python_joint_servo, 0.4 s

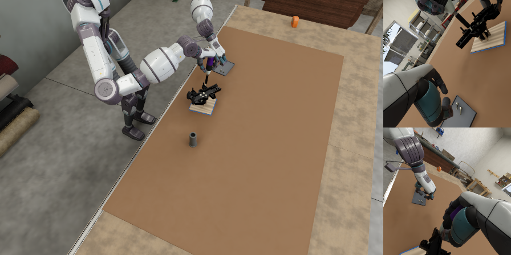R joints 68 41 -51 112 61 -65 0, 682 -55 1000, 11 5 -99, 57 82 10, 25, tips 21 37 152, 33 82 154, 9 83 154. L joints 70 54 -76 114 25 -56 36, 680 189 852, 22 21 -95, -84 53 -7, 2, tips 24 -42 133, 27 -75 135, 9 -55 93. Torso joints 511. Base. Camera 1094 -1167 2033, -25 54 -80, 91 42 0
right.servo_j([1.179, 0.721, -0.895, 1.953, 1.060, -1.138, 0.002])
right.gripper.move(0.025)
right.move_thumb(0.021, 0.037, 0.152)
right.move_index(0.033, 0.082, 0.154)
right.move_middle(0.009, 0.083, 0.154)
left.servo_j([1.224, 0.941, -1.331, 1.990, 0.428, -0.971, 0.626])
left.gripper.move(0.002)
left.move_thumb(0.024, -0.042, 0.133)
left.move_index(0.027, -0.075, 0.135)
left.move_middle(0.009, -0.055, 0.093)
torso.move(0.511)
base.move(0.000, 0.000, 0.000)

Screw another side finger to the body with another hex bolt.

right.servo_j([1.180, 0.723, -0.894, 1.958, 1.058, -1.138, 0.003])
right.gripper.move(0.010)
right.move_thumb(0.023, 0.060, 0.144)
right.move_index(0.031, 0.072, 0.152)
right.move_middle(0.009, 0.072, 0.149)
left.servo_j([1.107, 0.925, -1.229, 1.993, 0.303, -1.212, 1.056])
left.move_thumb(0.025, -0.043, 0.133)
left.move_index(0.027, -0.074, 0.135)
left.move_middle(0.009, -0.054, 0.092)
